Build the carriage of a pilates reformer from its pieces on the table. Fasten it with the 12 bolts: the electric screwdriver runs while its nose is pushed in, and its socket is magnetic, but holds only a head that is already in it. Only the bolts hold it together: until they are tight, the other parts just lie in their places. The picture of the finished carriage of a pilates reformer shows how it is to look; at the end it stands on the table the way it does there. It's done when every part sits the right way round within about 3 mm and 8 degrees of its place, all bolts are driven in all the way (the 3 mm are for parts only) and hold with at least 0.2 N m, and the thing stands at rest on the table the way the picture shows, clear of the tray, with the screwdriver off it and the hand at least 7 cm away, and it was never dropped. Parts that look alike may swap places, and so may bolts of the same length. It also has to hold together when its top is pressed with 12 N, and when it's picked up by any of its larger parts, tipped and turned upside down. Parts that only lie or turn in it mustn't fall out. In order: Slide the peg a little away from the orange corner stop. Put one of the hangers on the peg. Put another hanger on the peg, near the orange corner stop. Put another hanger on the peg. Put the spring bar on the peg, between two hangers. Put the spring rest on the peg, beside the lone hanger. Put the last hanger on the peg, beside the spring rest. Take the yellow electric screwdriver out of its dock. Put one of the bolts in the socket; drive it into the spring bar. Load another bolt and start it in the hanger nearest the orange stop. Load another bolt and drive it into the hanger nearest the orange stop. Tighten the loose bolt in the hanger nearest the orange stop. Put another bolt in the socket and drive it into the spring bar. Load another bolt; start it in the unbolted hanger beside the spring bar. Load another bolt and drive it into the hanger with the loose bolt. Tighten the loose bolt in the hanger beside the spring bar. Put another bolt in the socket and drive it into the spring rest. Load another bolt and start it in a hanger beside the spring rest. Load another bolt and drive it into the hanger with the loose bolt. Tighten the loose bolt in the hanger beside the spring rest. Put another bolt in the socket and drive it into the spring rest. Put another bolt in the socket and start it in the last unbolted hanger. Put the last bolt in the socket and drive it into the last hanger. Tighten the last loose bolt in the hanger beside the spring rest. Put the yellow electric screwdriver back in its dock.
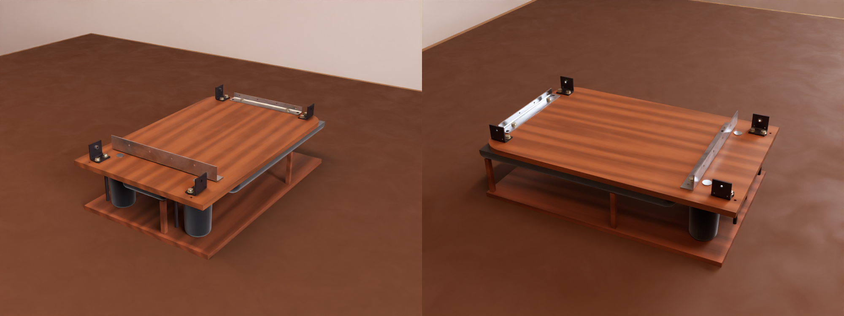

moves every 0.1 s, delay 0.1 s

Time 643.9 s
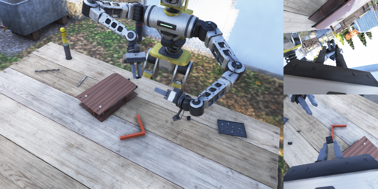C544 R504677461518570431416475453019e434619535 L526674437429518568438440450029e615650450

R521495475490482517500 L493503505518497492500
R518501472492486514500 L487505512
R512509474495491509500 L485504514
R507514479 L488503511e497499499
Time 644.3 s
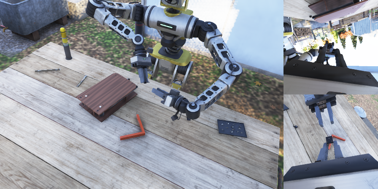C544 R511678450519565427435452441019e443616525 L521676441428512568435453440029e613652450

R503511488 L493502507
R501505496
R500501500
hold
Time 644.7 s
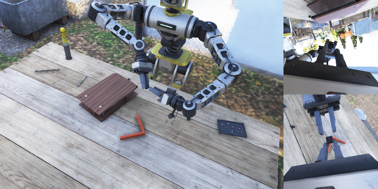C544 R512681447520565427435452440019e444619522 L520676443428512568435453440029e613652449

hold
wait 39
L498500501
L497501503
L495501505
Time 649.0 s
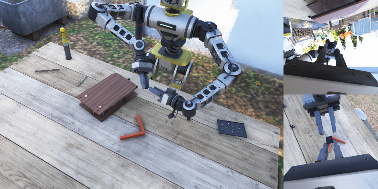C544 R512681447520565427435452441019e444619522 L519677443428512568435453440029e613652449

L494501505
L493501505
L494502505
L496501505
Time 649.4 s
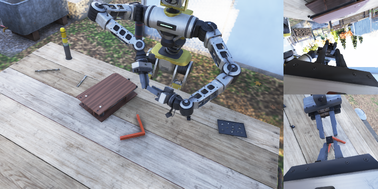C544 R512681447520565427435452441019e444619522 L516677445428512568435453440029e612652449

L498500504
L499500502
hold
hold
L500500500501500500485
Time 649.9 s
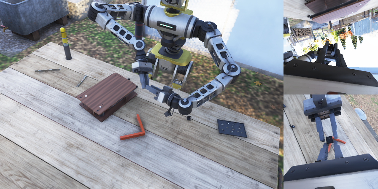C544 R512681447520565427435452441019e444619522 L515677446428512568435453440029e612652449

hold
hold
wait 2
R500500500499500500500 L500500500500500500493
hold
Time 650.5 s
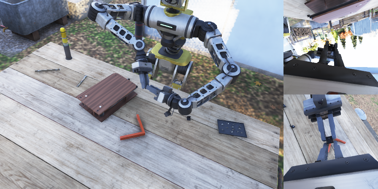C544 R512681447520565427435452441019e444619522 L515677446428511568435453440019e612653449

hold
hold
hold
L500500500500500500500
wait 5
R500500500500500500515
R500500500500500500510
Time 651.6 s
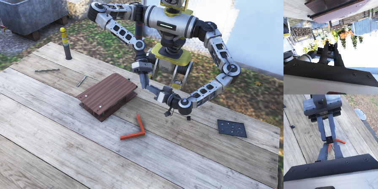C544 R512681447520564426435452441028e444619522 L515677446428512568435453440019e612653449

hold
hold
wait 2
R499497503
R497491509
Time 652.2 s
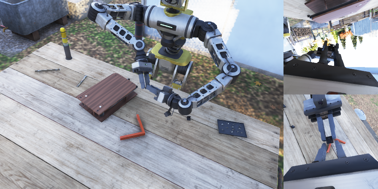C544 R512680447520564426435452441029e444619523 L515677446428512568435453440019e612653449

R495487513
R495487514
R495492512502502498500 L499500501497501501500
R494497509504506494500 L498502504492501502500
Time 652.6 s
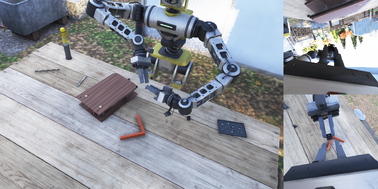C544 R510675453520565426434453441029e441615528 L515677447428512569435451441019e612653449

R492500507506512488500 L495504508485502504500
R489502508509517483500 L494506511478504505500
R488503509511520480500 L493507513475506506500
R487503510511522480500 L493507512475506506500
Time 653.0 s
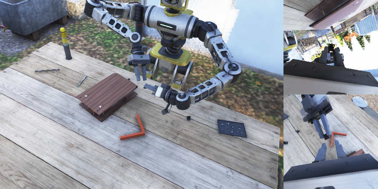C544 R506676456519570431413478455029e437618532 L513680451431528567437432462019e613650449

R487503510511522481500 L493507512475507506500
R487503510511522481500 L494507513475509506500
R487503510511523481500e493504512 L494507514475510506500e497487497
R487504511510524482500 L495507514475511505500
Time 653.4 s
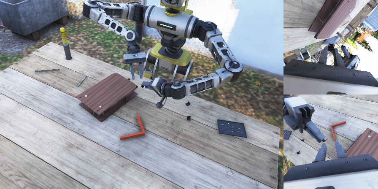C544 R500677461517576437402511487029e433621537 L510683456436546561441419499019e612646448

R486504510510524483500 L495507514476512504500
R485504509510524483500 L494507513477513504500
R484504509510524483500 L493507513477515504500
R485504510510525484500 L494506513478515503500
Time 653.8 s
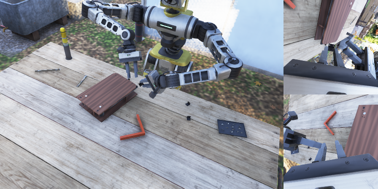C544 R493679465516581443410536526029e430624542 L507686462444564553450423540019e608641447

R486504510510526485500 L495505512478516502500
R487503510510526486500e496501509 L495505512479517502500
R487504511510526486500 L495506512480518501500
R487504511509526486500 L495507513480518500500
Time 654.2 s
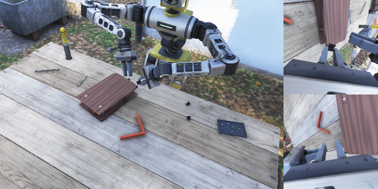C544 R487680470513586450438546563029e428626547 L505688468455578543467440573019e601636446

R486503511509527487500 L495506512481519500500
R486503511509527487500 L496505512482520499500
R486502510509527488500e497499510 L495505512483520499500
R486502510509527489500 L495505512483521498500
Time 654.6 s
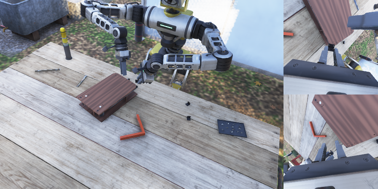C544 R481682474512590457479544587029e426627551 L502691473467589531492464593019e591631446

R485502510509528489500 L495506512484522497500
R485503510508529489500 L495505512485522496500
R486503510508529490500 L495505512485522495500
R487502510508528491500 L495504512486523495500e469487510
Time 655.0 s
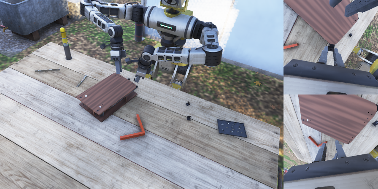C544 R475683479510593465525532591029e425628555 L500693478481597518523487596019e579626449

R487502510508529492500 L495504511487523494500
R486503511508529493500e499497506 L494505511488523493500
R486503511508529493500 L495507511490522493500
R486503511508530493500 L497509509492519494500
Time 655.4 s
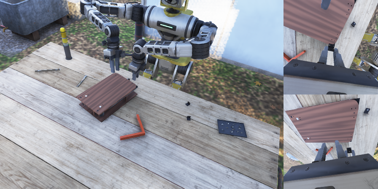C544 R469684483507596472565517574029e424627558 L498696483495600504555499584019e565622454

R487503511508530494500 L498513506495513495500
R488501508507531495500 L500519506
R487499506507531495500 L501522506
R486497506508532495500e501495501 L502520505
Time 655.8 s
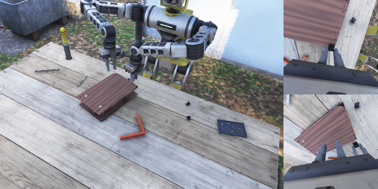C544 R464686488505598478589506545029e424628562 L496700484496600505561498579019e563625454

R485496506508533495500 L504516505
R484495504508534496500 L505511505
R485501510510533497500
R486503511508532498500
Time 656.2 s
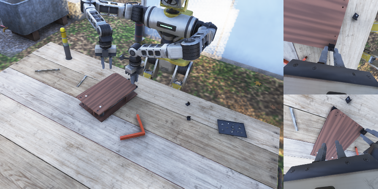C544 R456686492502599488600497492029e424627564 L497705485500600499564500577019e559627456

R486503511507531499500
R486503512506531499500e500497505
R487502510505528500500
R490501507504521501500
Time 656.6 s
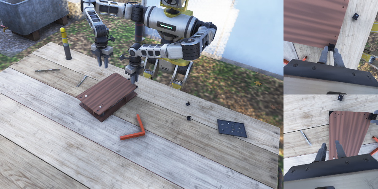C544 R450687497500600497586498449029e424627566 L497705485500600500564500577019e559627456

R494501504503513501500
hold
R500501500500501500500
hold
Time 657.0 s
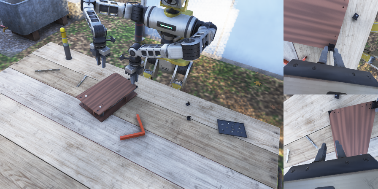C544 R448687498499600499579500439029e424627566 L497705485500600500564500577019e559627456

hold
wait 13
L500502500
L501505501
L501507501
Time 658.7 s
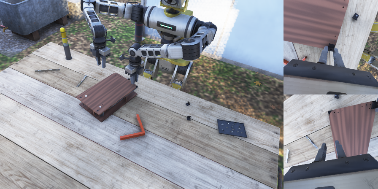C544 R448687498499600499579500439029e424627566 L497706485500600500564500577019e559628456

L501508500
L500506499
L500504499
L500502499
